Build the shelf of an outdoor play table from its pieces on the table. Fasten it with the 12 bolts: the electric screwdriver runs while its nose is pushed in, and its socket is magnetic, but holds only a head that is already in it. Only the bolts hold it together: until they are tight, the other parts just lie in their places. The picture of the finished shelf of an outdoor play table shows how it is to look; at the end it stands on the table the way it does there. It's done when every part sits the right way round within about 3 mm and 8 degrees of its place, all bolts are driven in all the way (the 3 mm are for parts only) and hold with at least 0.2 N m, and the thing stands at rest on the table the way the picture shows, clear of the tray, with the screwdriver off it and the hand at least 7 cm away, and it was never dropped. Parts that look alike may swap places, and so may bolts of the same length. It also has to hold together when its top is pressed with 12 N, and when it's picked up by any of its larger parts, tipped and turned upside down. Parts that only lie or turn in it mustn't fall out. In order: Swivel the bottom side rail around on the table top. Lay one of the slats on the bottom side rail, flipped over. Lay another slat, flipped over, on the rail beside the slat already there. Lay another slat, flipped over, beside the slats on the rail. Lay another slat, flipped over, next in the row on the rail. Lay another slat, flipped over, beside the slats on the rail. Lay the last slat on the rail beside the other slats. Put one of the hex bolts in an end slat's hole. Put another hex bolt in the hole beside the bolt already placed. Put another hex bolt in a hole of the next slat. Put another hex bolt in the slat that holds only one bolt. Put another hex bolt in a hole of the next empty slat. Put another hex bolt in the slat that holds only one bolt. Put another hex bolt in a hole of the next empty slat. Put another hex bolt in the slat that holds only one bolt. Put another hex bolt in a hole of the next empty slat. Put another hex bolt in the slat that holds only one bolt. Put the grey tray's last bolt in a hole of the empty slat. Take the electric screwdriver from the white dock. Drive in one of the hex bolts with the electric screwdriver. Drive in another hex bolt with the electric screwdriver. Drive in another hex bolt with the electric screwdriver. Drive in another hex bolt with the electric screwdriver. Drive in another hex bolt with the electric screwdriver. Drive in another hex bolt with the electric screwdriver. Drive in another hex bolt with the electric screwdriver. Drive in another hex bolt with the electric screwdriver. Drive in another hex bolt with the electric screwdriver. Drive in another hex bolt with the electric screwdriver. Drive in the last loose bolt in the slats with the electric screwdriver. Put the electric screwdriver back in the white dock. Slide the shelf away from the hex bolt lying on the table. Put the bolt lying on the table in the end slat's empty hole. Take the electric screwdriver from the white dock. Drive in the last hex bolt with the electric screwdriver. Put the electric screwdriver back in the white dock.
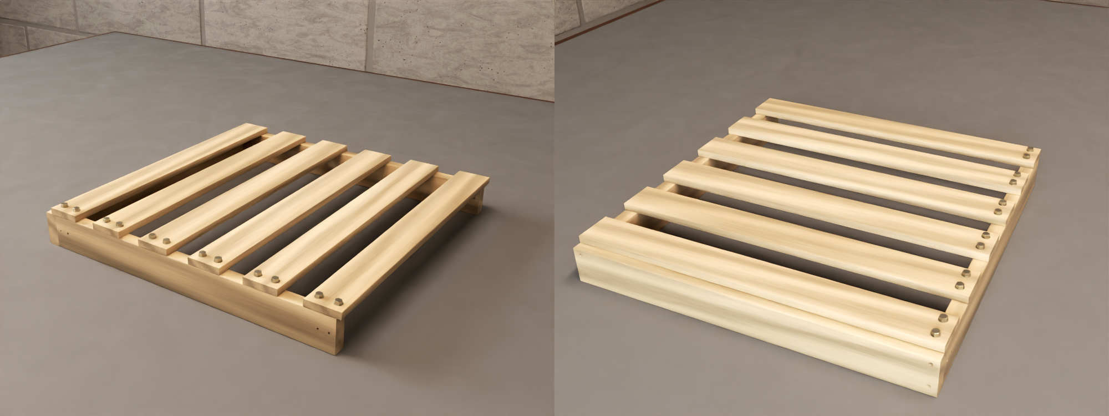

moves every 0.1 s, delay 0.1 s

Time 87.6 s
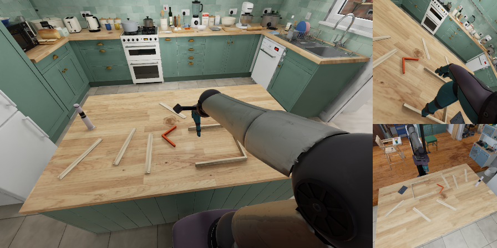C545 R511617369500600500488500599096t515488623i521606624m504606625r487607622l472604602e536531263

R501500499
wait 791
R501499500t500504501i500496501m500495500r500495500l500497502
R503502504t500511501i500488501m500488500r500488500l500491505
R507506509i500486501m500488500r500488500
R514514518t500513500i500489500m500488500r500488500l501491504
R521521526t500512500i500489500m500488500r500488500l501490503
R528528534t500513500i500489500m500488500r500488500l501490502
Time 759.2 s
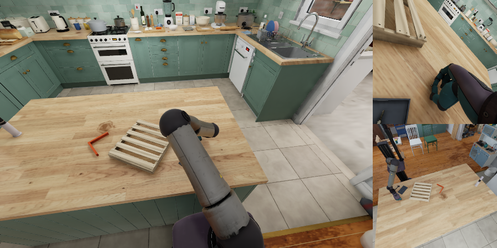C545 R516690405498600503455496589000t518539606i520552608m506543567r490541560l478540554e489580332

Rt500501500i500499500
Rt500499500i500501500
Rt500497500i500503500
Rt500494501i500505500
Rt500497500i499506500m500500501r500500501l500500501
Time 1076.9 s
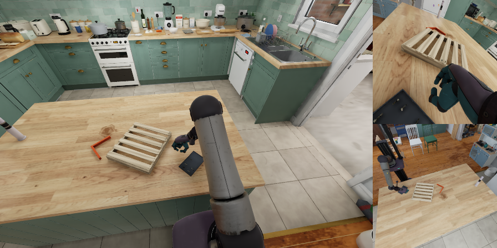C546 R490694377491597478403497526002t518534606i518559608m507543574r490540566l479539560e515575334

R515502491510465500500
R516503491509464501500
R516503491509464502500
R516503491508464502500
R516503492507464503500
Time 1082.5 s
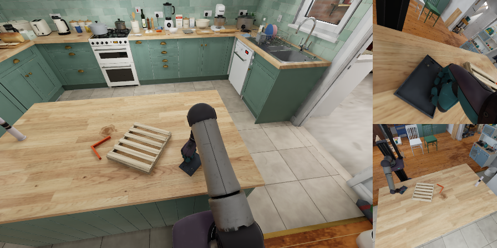C546 R506704369498600498441497419000t517536606i518557608m507543574r490540566l479539560e513586339

Ri500495500
Ri500496500
Rt500503500
Rt500500499i500499499
Rt500501498i500498498m500500498r500500497l500500498
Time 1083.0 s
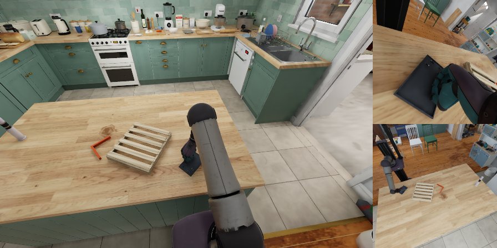C546 R506704369498600498441497419000t517539607i519552608m507543574r490540566l479539560e513586339

Rm500500497
Rt500503499i500497499m500500497r500500497l500500497
Rm500500497r500500497
R500498499m500500497l500500498
R500496499r500501498l500501498
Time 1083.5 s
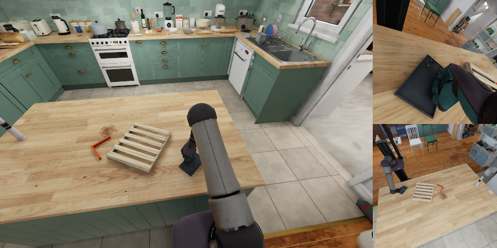C546 R506704369498600498441497419000t517539606i519552608m507543570r490540562l479539556e513586339

R500494499m500501498
R501492499r500501499
R501490500t501502499r500501499
hold
hold
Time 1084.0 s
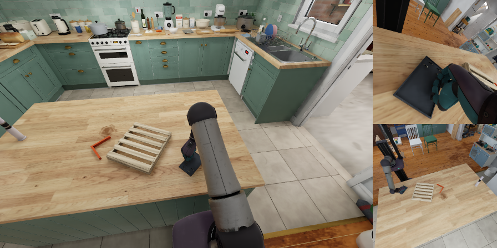C546 R506701369498600498441497419000t517539606i519552608m507544568r490541560l479540555e513584338

R501499499
R501499499
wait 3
R501498500500501500500
R501496501500503500500
R503494506500508501500
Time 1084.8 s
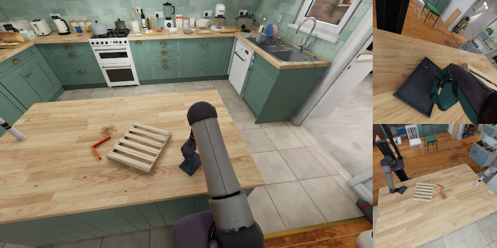C546 R506701369498600498440497420000t518539606i519552608m507544568r490542560l479540555e513584338

R505493512500515501500
R507492520501523500500e518498503
R508493525500531500500
R510495529500536500500
R511498531500538500500
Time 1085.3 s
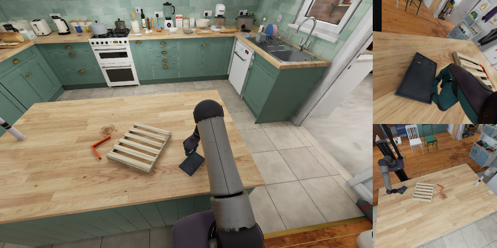C546 R509698378497600498416497446000t518539606i519552608m507544568r490542560l479540555e520582339

R511501532501538500500
R511502532501538500500
R511503531501538500500
R510504531501538500500
R509505529501535500500
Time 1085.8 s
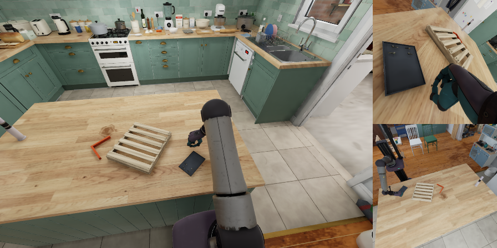C545 R513695396497600500400497502000t518539606i519552608m507544568r490542560l479540555e525578343

R509507526501532500500e508502502
R507509520501525500500
R505510513501517500500
R503509507501510500500
R502508503
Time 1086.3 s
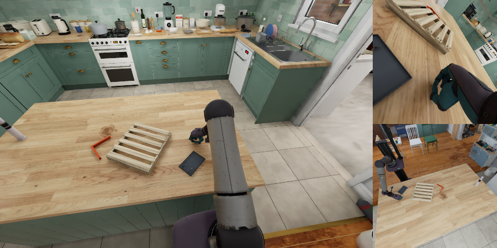C545 R516699405497600501407497537000t518539606i519552608m507544568r490542560l479540555e528580344

R501506500
hold
R500501499
Ri501497498
Rt500501500i500499499
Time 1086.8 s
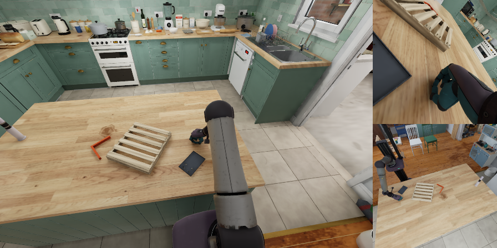C545 R516700405497600502408497539000t518539606i519552608m507544567r490542560l479540555e528581344

R500500499t500500501i500500501
Rt500498500i500502500
Rt500495500i499504500
Ri499505500
Rt500498500i499505500m500500502r500500502l500500502
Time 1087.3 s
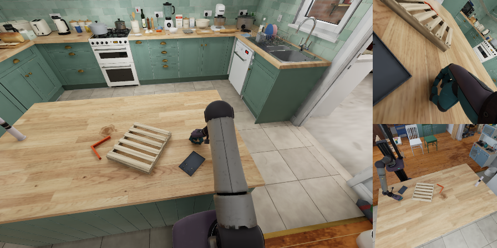C545 R516701405497600502408497538000t518536606i519555608m507544568r490542560l479540555e528581344

Rm500499504l500499503
Ri500502500m500499505
Rr500500502l500499502
R500497499m499500502l500500502
R500495500499500501500m499500502r500500502
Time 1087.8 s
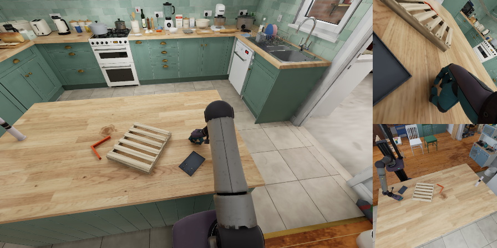C545 R516700405497600502408497538001t517535606i518559608m507543573r490542563l479539558e528581344

R501494500497501502500r500500502
R502494501493502503500
R503495502489503504500r500499502
R503496504487504506500
R503498505485505507500r500499501
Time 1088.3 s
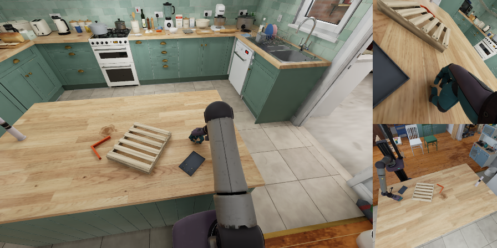C545 R516698405493600493409497541001t518535606i518559608m506543574r490541566l479539559e528582345

R504499504484505508500
R504499504485504507500
R503499503487503506500
R502499502491503505500
R501499500494502503500
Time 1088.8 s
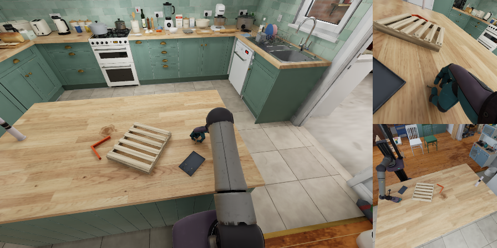C545 R517698407482594472412497548001t518535606i518559608m506543574r490540566l479539559e531592348

hold
hold
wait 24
R499500498
R498501495500499500500
R496501492501498500500
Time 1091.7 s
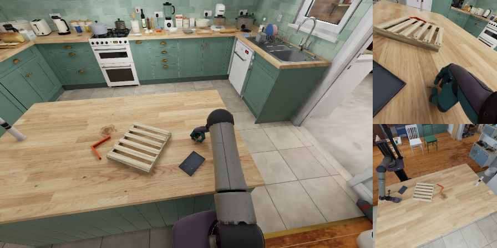C545 R517698406480593469413497549001t518535606i518559608m506543574r490540566l479539559e532594349

R496502489501497500500
R496503489500497500500
R496504491
R497505494
R499505497500499501500
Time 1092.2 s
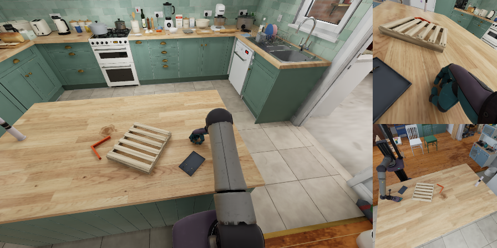C545 R515700402481593468411497546001t518535606i518559608m506543574r490540566l479539559e531593349

hold
R501502499
hold
hold
Rt500499501
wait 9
Rt500498502
hold
hold
R500500498
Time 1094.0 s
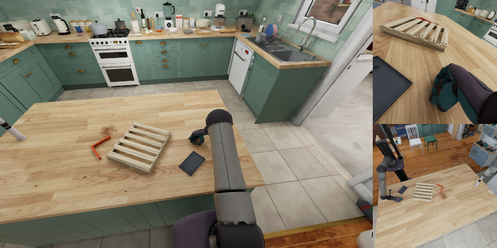C545 R515701402481593468411497545001t518535607i518559608m506543574r490540566l479539559e531594349

Rt500498501
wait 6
Rt500504500i500495500
hold
Rt500504500i501494500
Ri501495499
Rt500499499i500498498m500501500r500500499
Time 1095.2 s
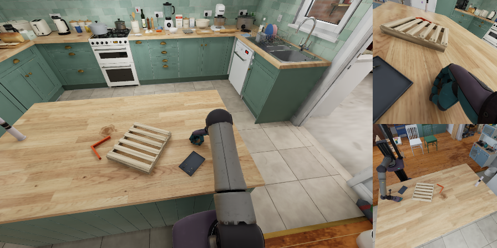C545 R515701402481593468411497545000t518538606i519555609m506543574r490540566l479539559e531594349

Rm500501498r500500498l500500499
Ri500500499m500500497r500500497l500500498
Rt500501500i500498500
Rm500500498r500500498l500500498
hold
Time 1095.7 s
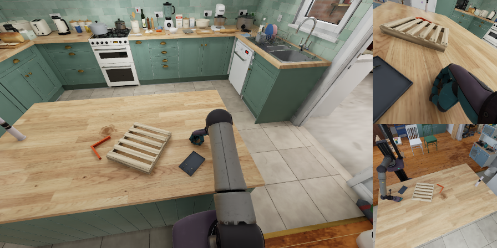C545 R515701402480593468411497545000t518537606i519553608m506543571r490540563l479539557e531594349

hold
hold
Rt500502499
Rm500500499
R500499499r500501499
R500497499
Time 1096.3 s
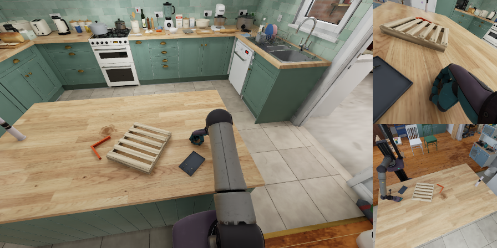C545 R515701402480593468411497545000t518537606i519553608m506544570r490540562l479539556e531594349

R500494500
R500492500
R500490499
R500492499
hold
